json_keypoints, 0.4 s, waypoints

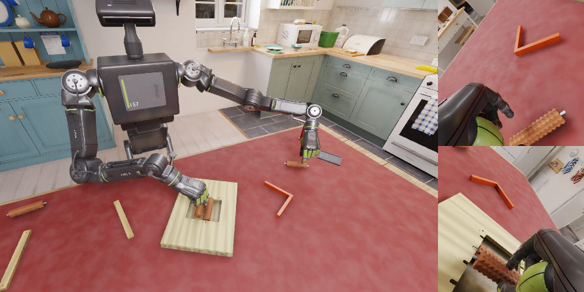R 473 90 59, 17 14 -98, 52 83 21, 9, tips 16 30 124, 15 63 125, 7 45 63, -10 43 56, -22 42 51. L 426 644 62, 0 0 -100, -82 57 0, 26, tips 15 -18 124, 15 -75 125, 6 -44 74, -10 -40 66, -21 -39 59. Base. Camera 944 -78 681, -72 37 -58, 43 90 3
{"right": {"points": [453.0, 72.2, 175.9, 465.4, 77.5, 55.8, 480.6, 101.7, 61.9], "thumb": [15.7, 29.9, 124.2], "index": [15.4, 63.5, 125.4], "middle": [6.6, 44.7, 63.0], "ring": [-10.3, 43.1, 56.0], "little": [-22.0, 41.7, 51.2]}, "left": {"points": [426.3, 643.4, 181.6, 407.2, 656.9, 61.6, 445.2, 630.3, 61.5], "thumb": [15.2, -18.1, 124.1], "index": [15.2, -75.2, 125.5], "middle": [6.1, -43.7, 74.1], "ring": [-9.6, -39.9, 65.7], "little": [-21.4, -38.6, 59.5]}, "base": [0.0, 0.0, 0.000]}

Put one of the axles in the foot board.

{"right": {"points": [445.3, 76.0, 165.7, 466.0, 81.4, 47.2, 476.2, 98.1, 51.4], "thumb": [16.9, 41.9, 121.2], "index": [17.3, 51.3, 121.3], "middle": [6.6, 44.5, 63.2], "ring": [-10.7, 42.7, 55.5], "little": [-21.6, 41.6, 51.2]}, "left": {"points": [426.1, 643.5, 181.7, 407.1, 656.9, 61.7, 444.9, 630.4, 61.6], "thumb": [15.1, -18.2, 123.9], "index": [15.2, -75.4, 125.2], "middle": [6.0, -43.8, 73.8], "ring": [-9.7, -40.1, 65.5], "little": [-21.1, -38.8, 59.1]}}
